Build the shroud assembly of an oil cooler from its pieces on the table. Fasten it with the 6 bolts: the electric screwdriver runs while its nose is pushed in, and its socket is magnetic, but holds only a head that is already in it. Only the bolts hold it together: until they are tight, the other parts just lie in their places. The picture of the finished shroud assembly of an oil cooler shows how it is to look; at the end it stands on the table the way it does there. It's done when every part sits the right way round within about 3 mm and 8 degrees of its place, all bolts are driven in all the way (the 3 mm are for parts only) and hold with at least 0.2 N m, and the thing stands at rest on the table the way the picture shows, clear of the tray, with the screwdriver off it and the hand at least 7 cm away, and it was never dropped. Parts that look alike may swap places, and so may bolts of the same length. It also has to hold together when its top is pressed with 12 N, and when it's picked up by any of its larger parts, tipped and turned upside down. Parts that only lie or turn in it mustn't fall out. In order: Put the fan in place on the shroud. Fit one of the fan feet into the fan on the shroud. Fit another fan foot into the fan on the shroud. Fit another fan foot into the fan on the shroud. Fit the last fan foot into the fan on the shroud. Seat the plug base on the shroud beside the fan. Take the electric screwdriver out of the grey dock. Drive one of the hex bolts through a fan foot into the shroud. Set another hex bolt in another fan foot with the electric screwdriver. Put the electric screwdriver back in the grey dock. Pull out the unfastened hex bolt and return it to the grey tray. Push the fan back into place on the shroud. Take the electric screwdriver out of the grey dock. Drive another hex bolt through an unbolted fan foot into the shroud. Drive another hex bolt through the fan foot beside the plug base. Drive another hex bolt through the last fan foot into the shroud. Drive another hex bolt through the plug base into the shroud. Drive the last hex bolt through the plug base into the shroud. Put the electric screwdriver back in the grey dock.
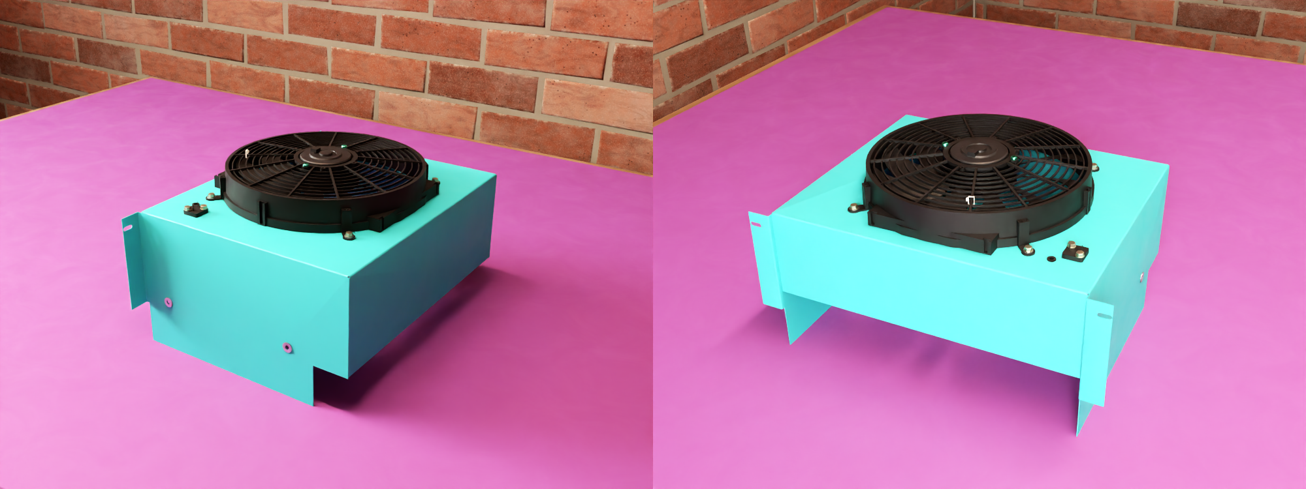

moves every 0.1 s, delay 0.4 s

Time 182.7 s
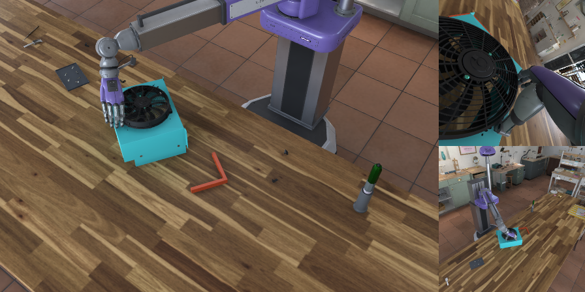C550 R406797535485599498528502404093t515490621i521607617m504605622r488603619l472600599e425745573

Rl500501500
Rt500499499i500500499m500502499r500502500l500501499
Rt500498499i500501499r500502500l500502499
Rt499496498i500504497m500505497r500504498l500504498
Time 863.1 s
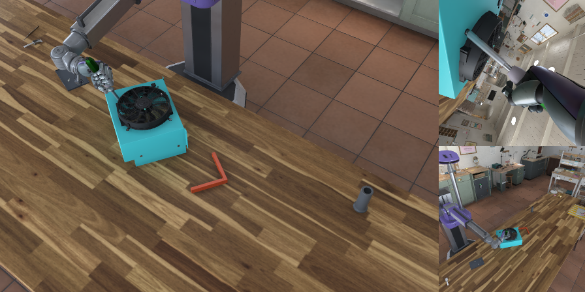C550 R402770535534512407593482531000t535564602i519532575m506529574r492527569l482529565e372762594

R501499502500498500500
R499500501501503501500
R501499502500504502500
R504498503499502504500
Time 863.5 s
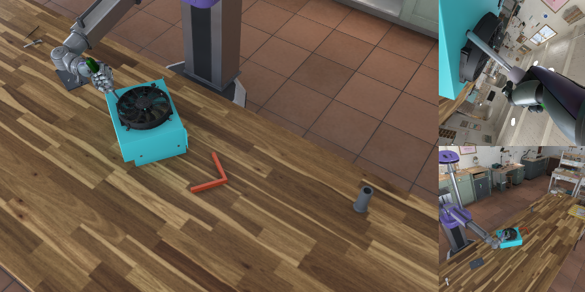C550 R402770536537511408592481534000t535564602i519532575m506529574r492527569l481529564e371762593

R505498504498500505500
R505498504497500505500
R505498504497500505500
R506497504497500505500
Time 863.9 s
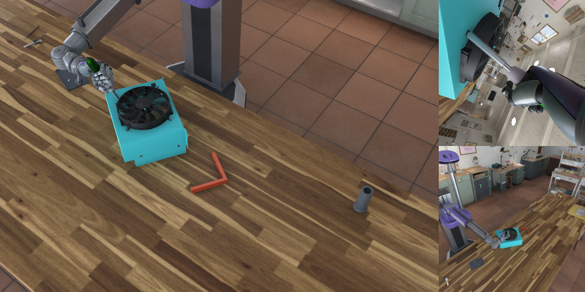C550 R403770536534513407593484532000t535564602i519532575m506529574r492527569l481529564e373761595

R505497504497501504500
R505498504497501504500
R505499504497500505500l502500494
R505499504497500505500
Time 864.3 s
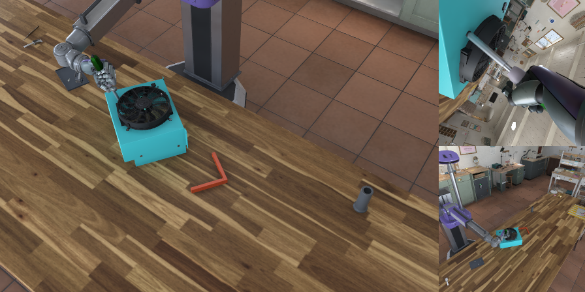C550 R405770537533512407594492533000t535564602i519532575m506529574r492527569l481529564e375759596

R505498504497500504500
R505498504497500504500
R505499504497500505500
R505499504497501505500
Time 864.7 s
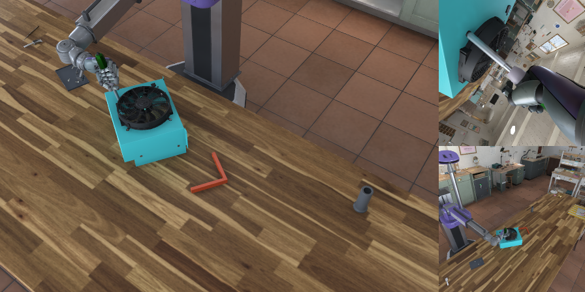C550 R407769538532511406595499532000t535564602i519532575m506529574r492527569l481529564e377757597

R505499504497501504500
R505499504497500504500
hold
R501499502498500501500
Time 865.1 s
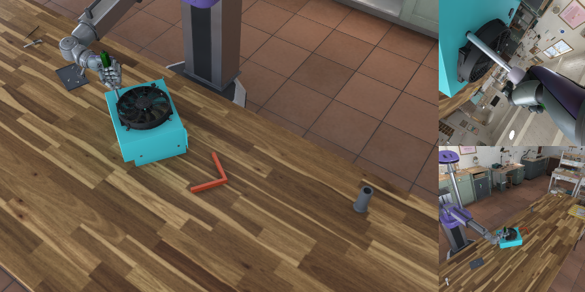C550 R409769539532510406594507532000t535564602i519532575m506529574r492527569l481529564e380755599

Rt498502499
Rl502501494
Rt499501500
hold
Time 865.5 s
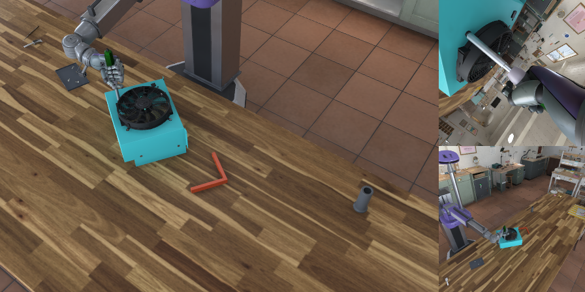C550 R410769540531509405594512532000t535564602i519532575m506529574r492527569l481529564e382754600

hold
hold
hold
hold
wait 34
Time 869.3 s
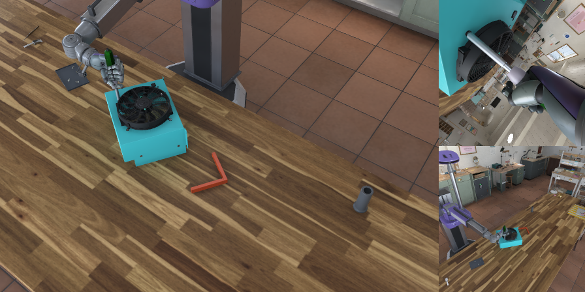C550 R410769540531509405594512532000t535564602i519532575m506529574r492527569l481529564e382754600

hold
hold
hold
hold
hold
hold
hold
hold
hold
hold
hold
Rl503500495
hold
hold
hold
Rl502501494
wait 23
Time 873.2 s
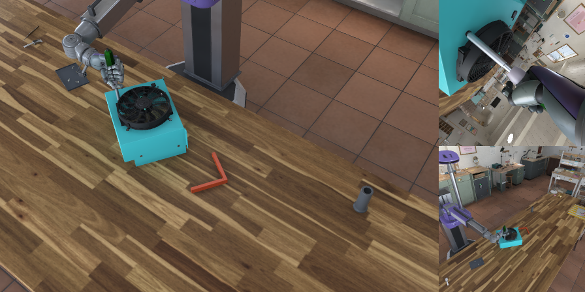C550 R410769540531509405594512532000t535564602i519532575m506529574r492527569l481529564e382754600

hold
hold
hold
hold
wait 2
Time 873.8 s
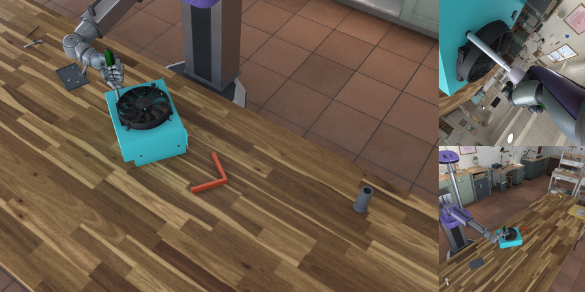C550 R410769540531509405594512532000t535564602i519532575m506529574r492527569l481529564e382754600

hold
hold
Rl502501494
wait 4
R499499501
hold
R498499501
hold
hold
hold
R498499501
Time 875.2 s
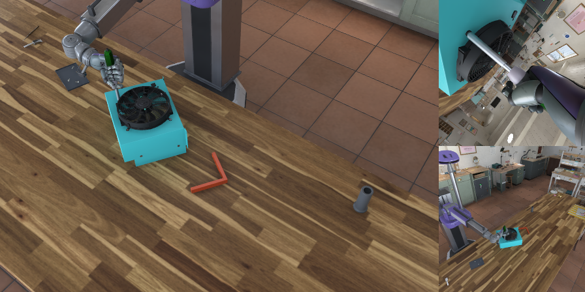C550 R410768540531509405594512532000t535564602i519532575m506529574r492527569l481529564e381754600

hold
hold
R499500501
hold
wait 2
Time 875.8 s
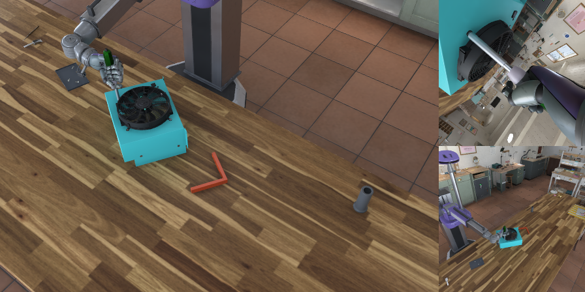C550 R410768540531509405594512532000t535564602i519532575m506529574r492527569l481529564e381754600

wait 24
Rl502500494
hold
hold
hold
hold
hold
hold
hold
hold
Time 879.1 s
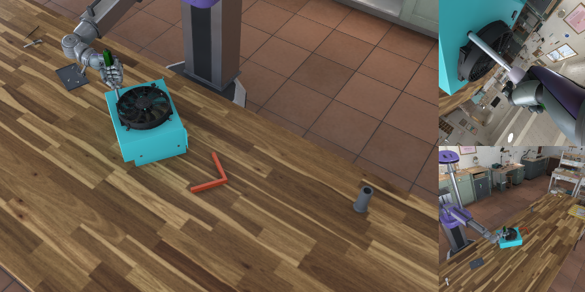C550 R410769540531509405594512532000t535564602i519532575m506529574r492526569l481529564e381755600

hold
hold
hold
hold
hold
hold
hold
hold
hold
hold
hold
hold
hold
hold
hold
hold
Rl502501494
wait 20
R500499501
R500498501
R499498501
hold
hold
R499498501
R498498501
hold
R498499501
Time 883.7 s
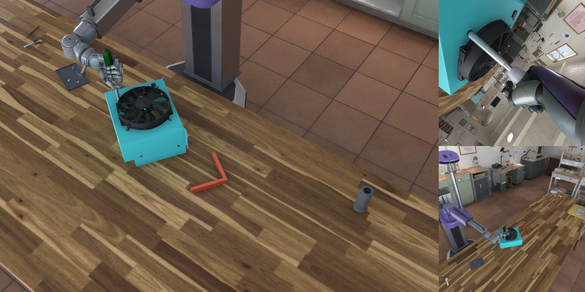C550 R409768540531509405594512532000t535564602i519532575m506529574r492527569l481529564e381755600

R498499501
hold
R498498500
hold
hold
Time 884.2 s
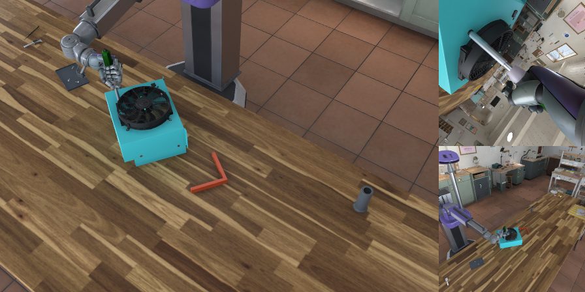C550 R409768540531508405594511532000t535564602i519532575m506529574r492527569l481529564e380755600

Rl502500493
hold
hold
hold
hold
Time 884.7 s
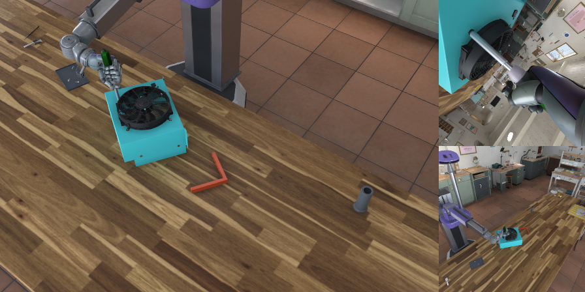C550 R409768539531508405594511532000t535564602i519532575m506529574r492527569l481529564e380755600

hold
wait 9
Rl502501494
hold
hold
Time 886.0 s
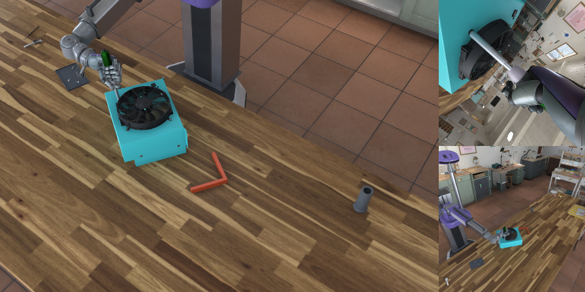C550 R409768539531508405594511532000t535564602i519532575m506529574r492527569l482529564e380755600

Rl502501493
hold
hold
hold
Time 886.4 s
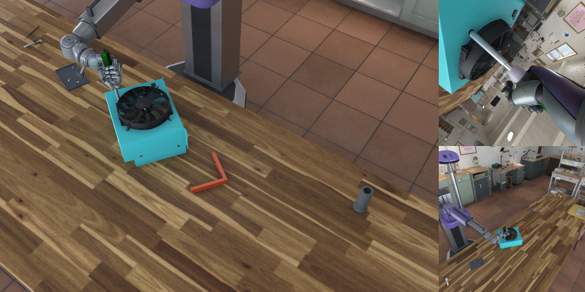C550 R409768539531508405594511532000t535564602i519532575m506529574r492527569l482529564e380755600

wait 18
Rl502502493
hold
hold
Rl502501493
hold
hold
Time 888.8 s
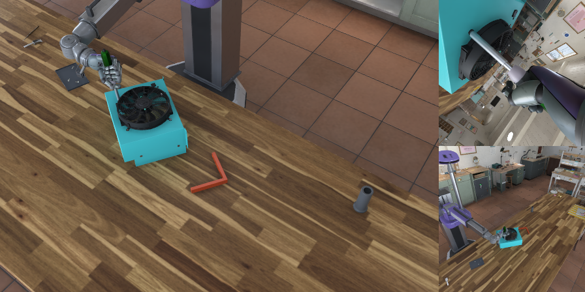C550 R409768539531508405594511532000t535564602i519532575m506529574r492527569l482529564e380755600

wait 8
Rl502500493
hold
hold
hold
hold
hold
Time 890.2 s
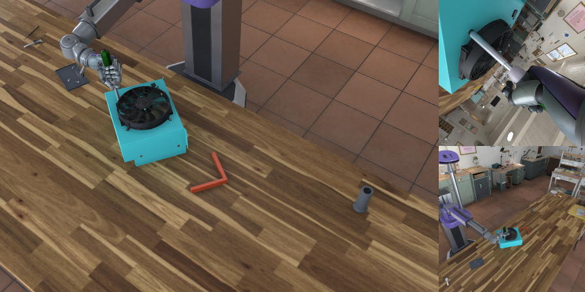C550 R409768539531509405594511532000t535564602i519532575m506529574r492527569l482529564e380755600

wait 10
R500499502
R501498502
R502498502
R502498502
R502499502
R502499502
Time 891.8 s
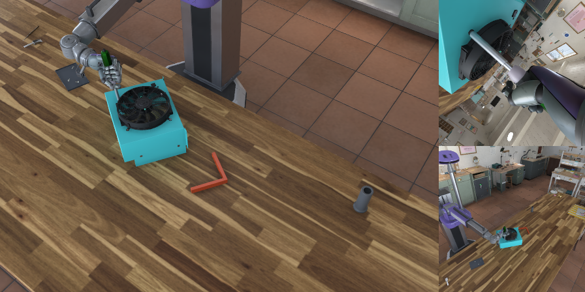C550 R409768540531509405594511532000t535564602i519532575m506529574r492527569l482529564e380755600

R502499502
R502499502
R502499503
R502499503
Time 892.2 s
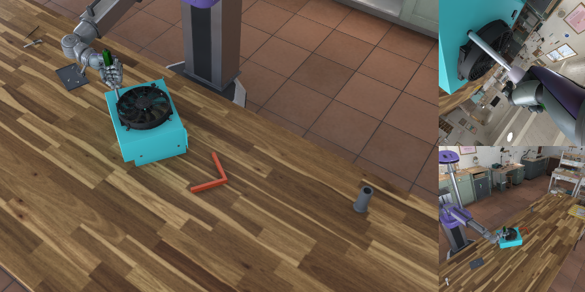C550 R410768540531508405594512532000t535564602i519532575m506529574r492527569l482529564e381754600

R502499503l502501494
R502499502
R502499502t499502499
R502499503
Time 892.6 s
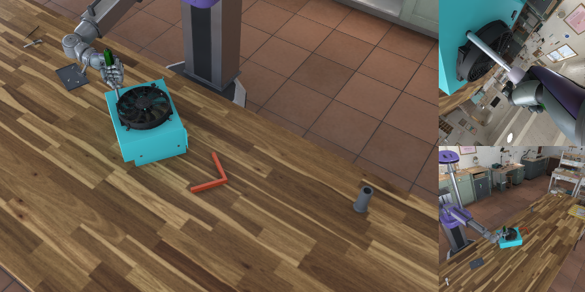C550 R410768540531509405594512532000t535564602i519532575m506529574r492527569l481529564e382754601

hold
R501499503t499503498
hold
Rt498503498
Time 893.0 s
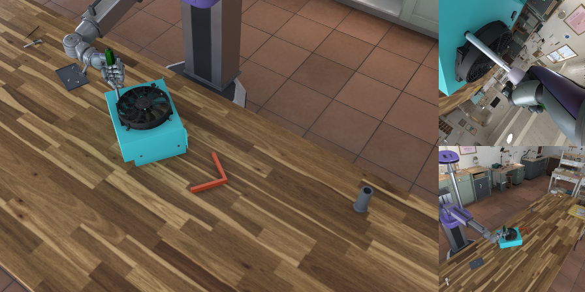C550 R411768540531509405594513532000t535564603i519532575m506529574r492527569l481529564e382754601

hold
Rt498503498
hold
Rt499503498
Rt499504498
hold
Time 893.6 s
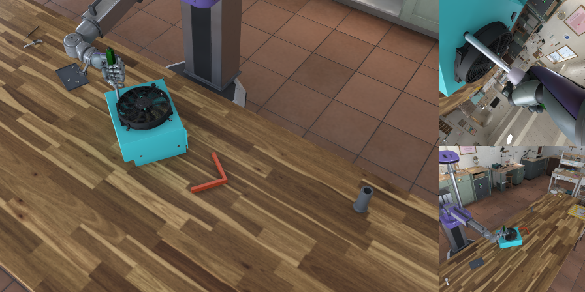C550 R411768541531508405594513532000t535565602i518532575m506529574r492527569l481529564e382754601

hold
hold
hold
hold
Rt498504498
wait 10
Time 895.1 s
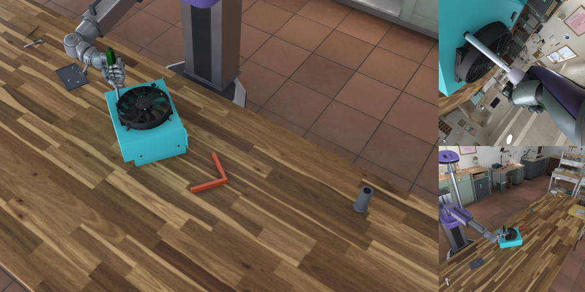C550 R411768541532508405594513532000t534565602i518532575m506529574r492527569l481529564e382754601

Rt499504498
hold
hold
hold
hold
hold
Rt498504497
hold
hold
hold
hold
Rt499504498
hold
Rl502501495
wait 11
Rl503500494
hold
hold
hold
hold
hold
hold
hold
hold
Rl502501494
hold
hold
Rt498503497
hold
hold
hold
Rt498503499
hold
Rt499503499
Rt499503499
hold
hold
Rl502501495
hold
hold
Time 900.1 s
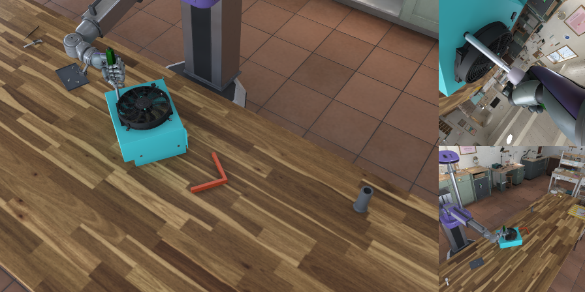C550 R411768541531508405594513532000t535565602i518532575m506529574r492527569l481529564e382754601

hold
Rt499504498
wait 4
R500499501
R499499500
R498499500
R497499499t498504497
R497500499
Rl503500494
R499501501t499501500
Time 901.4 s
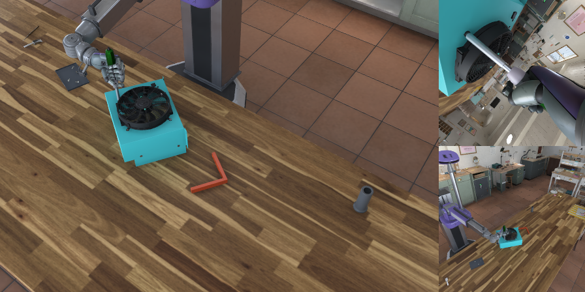C550 R411768540531509405594513532000t535566602i518532575m506529574r492527569l481529565e382754601

R499502501t500499501
R498503501
hold
hold
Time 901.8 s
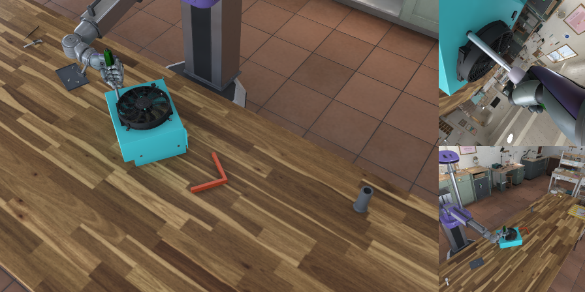C550 R410769540531509405594512532000t534566601i518532575m506529574r492527569l481529564e381754600

R499501500
Rl502501494
hold
hold
hold
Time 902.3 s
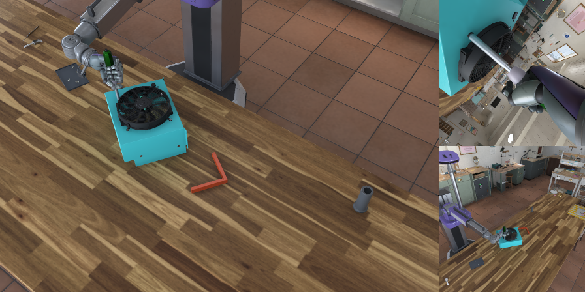C550 R410769540531509405594512532000t535564602i518532575m506529574r492527569l481529564e381755600

R499501501
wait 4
R500500501
R500498501
R500497501
hold
hold
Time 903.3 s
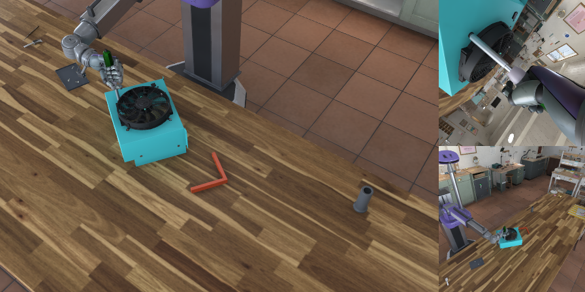C550 R410769540531510405594512532000t535564602i518532575m506529574r492527569l481529564e381755600

hold
hold
hold
hold
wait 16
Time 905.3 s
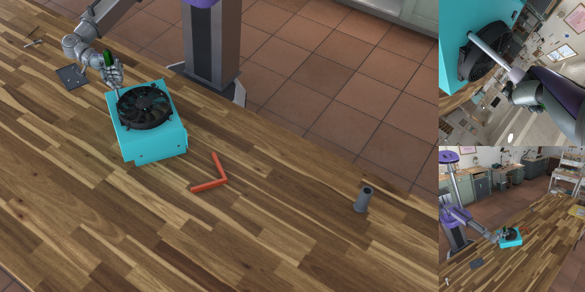C550 R410769540531509405594512532000t535564602i518532575m506529574r492527569l481529564e381754600

hold
hold
hold
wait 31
Rl503501495
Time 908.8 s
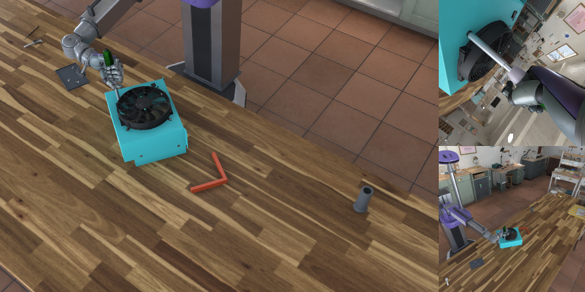C550 R410768540531509405594512532000t535564602i518532575m506529574r492527569l481529564e381754600

hold
hold
Rl502500495
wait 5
Rl502501494
hold
hold
R500499501
R501498501
hold
R501497502
hold
R500496502
Rl502500494
R500496502
R500496501
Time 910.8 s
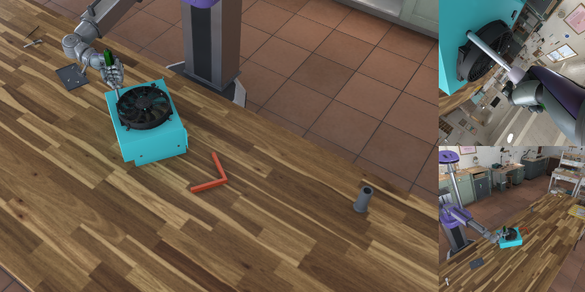C550 R410768540531508405594512532000t535564602i518532575m506529574r492527569l481529564e381754600

R500496501
R500495502
R500495502
hold
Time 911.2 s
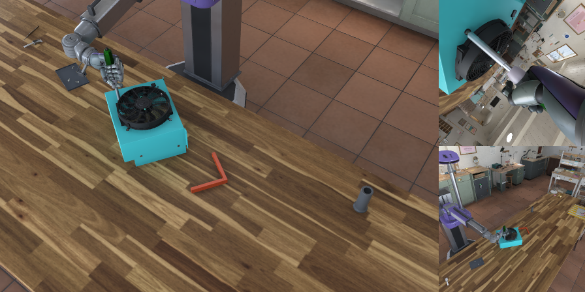C550 R410767540531508405594512532000t535564602i519532575m506529574r492527569l482529564e381754600

hold
Rl502501494
hold
hold
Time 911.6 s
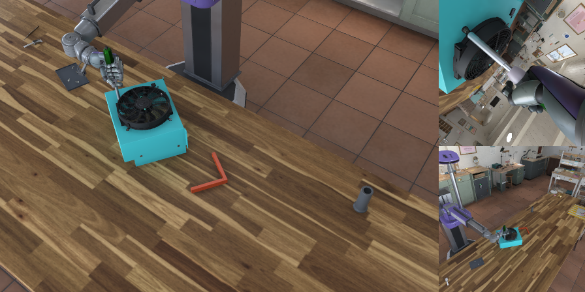C550 R410766540531508405594512532000t535564602i519532575m506529574r492527569l482529564e381753600

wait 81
Rl502500493
hold
hold
hold
Rl502501494
hold
hold
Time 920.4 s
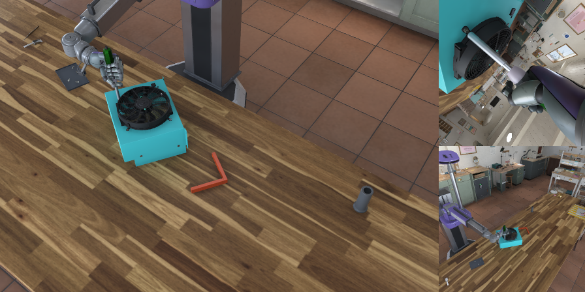C550 R410766540531508405594512532000t535564602i519532575m506529574r492527569l482529564e381753600

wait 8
R498498501501500499500
R495498500502500497500
R492499499504500494500
R491500498504500493500
R491500497504500493500
R491500498504500493500
R491500499504500493500
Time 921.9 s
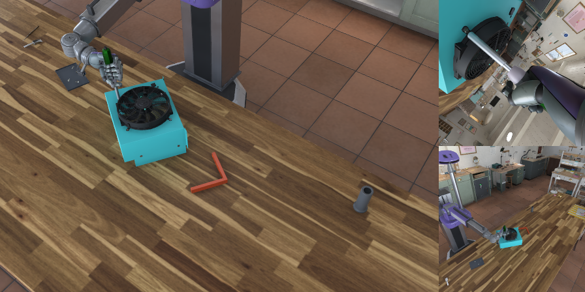C550 R409766539531509405594508532000t535564602i519532575m506529574r492527569l482529564e379754599

R491501498504500493500
R493501498503500494500
R496500500502500496500
hold
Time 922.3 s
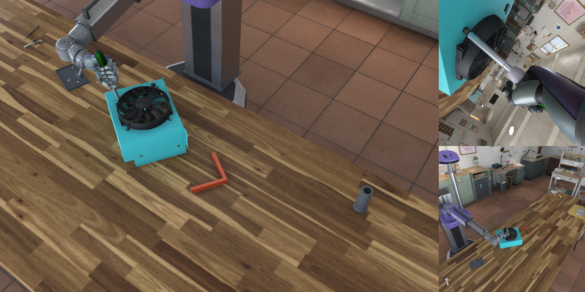C550 R405767538533510406595496532000t535564602i519532575m506529574r492527569l482529564e375757597

hold
hold
hold
hold
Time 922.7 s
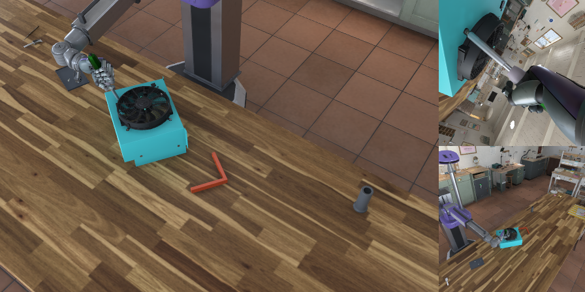C550 R403768537533511406594488532000t535564602i519532575m506529574r492527569l482529564e373759596

hold
hold
hold
R499498501
hold
Rl502501494
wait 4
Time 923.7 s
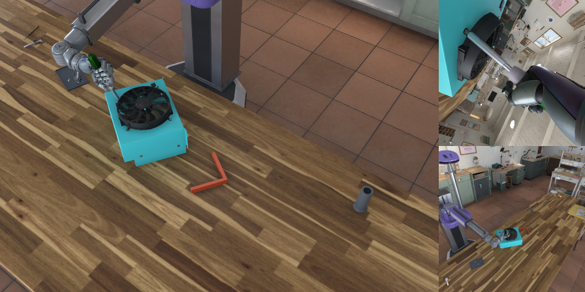C550 R403768537533511406594488532000t535564602i519532575m506529574r492527569l482529564e373759596

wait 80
Rl502502494
hold
hold
Rl502501494
hold
hold
Rl502500494
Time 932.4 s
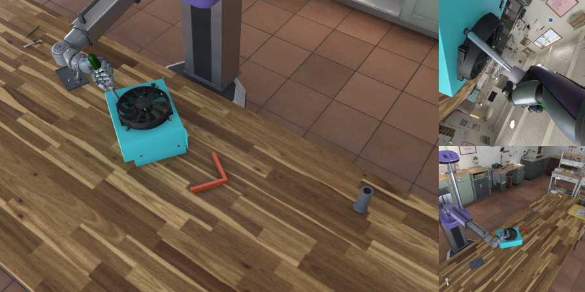C550 R403768537533511406594488532000t535564602i519532575m506529574r492527569l482530565e373759596

hold
hold
hold
hold
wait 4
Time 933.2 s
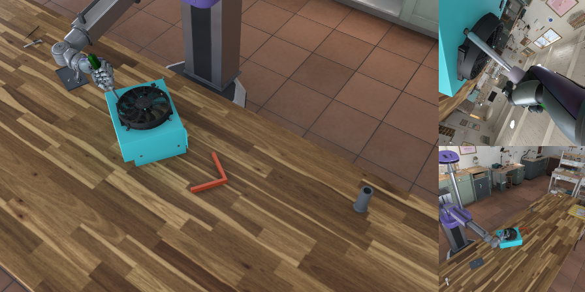C550 R403768537533511406594488532000t535564602i519532575m506529574r492527569l482529564e373759596

hold
hold
hold
hold
hold
hold
hold
hold
Rl502500494
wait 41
R500498502500500499500
R499499502
R498500501500500499500
R499500501
hold
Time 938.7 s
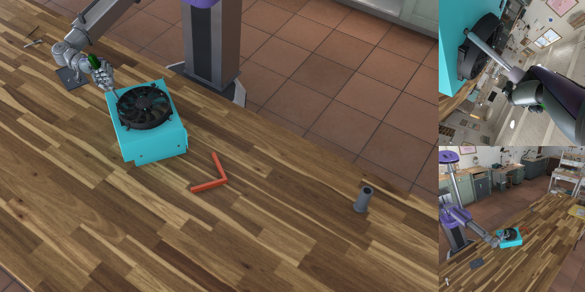C550 R403768537533511406594488532000t535564602i519532575m506529574r492527569l482529564e373759596

R500499502
R500499502
R500500502
hold
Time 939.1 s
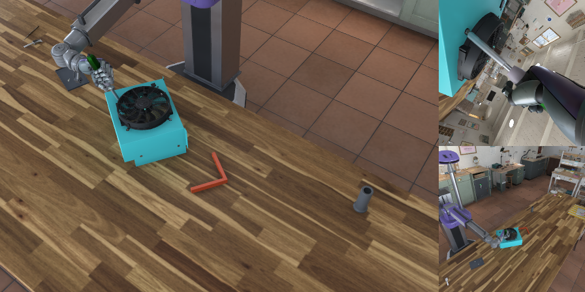C550 R402769537534510406594487532000t535564602i519532575m506529574r492527569l482529564e372760596

R500500501
R501499502500499500500
R502500502499497500500
R502500502499495499500
R503500502499494499500
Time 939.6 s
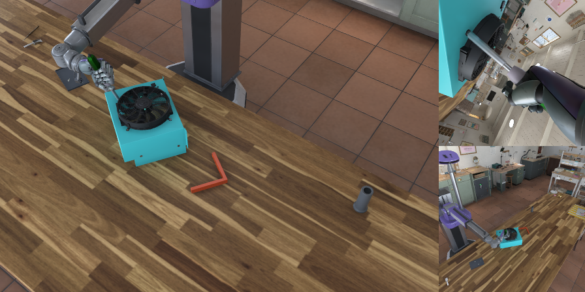C550 R402769537534510406594487532000t535564602i519532575m506529574r492527569l482529564e373761596

R501500502500499500500
R499501501501506501500
R497501500502511501500
R496501500502512501500
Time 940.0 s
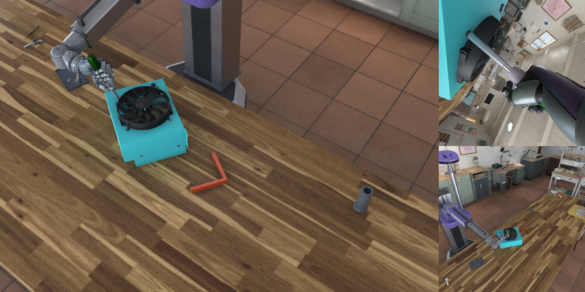C550 R403769538539509409591486538000t535564602i518532575m506529574r492527569l481529564e371761594

R498500501500505500500
R502499502498496499500
R503499502498494499500
hold
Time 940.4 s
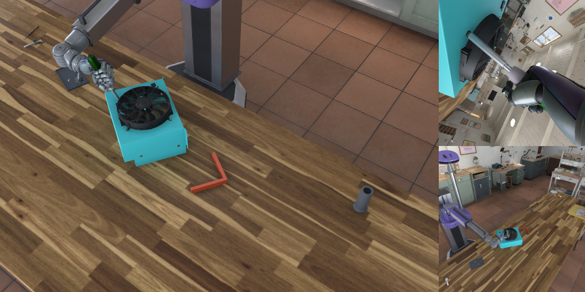C550 R402770537529512405595487527000t535564602i518532575m506529574r492527569l481529564e374760598

hold
hold
hold
hold
